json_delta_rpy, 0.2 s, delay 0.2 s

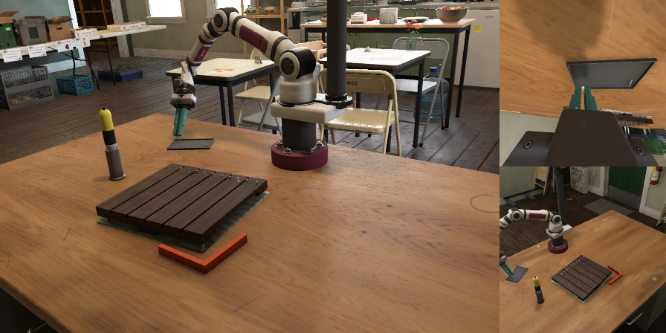R 77 -448 45, 57 22 -79, -35 94 0, 6. Camera 1049 673 506, -71 -59 -38, -62 78 -7

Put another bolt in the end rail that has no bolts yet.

{"arm": {"position": {"x": 25.7, "y": 26.4, "z": 12.6}, "rotation": {"roll": -2.7, "pitch": 7.2, "yaw": 0.1}, "grip": 0.00}}
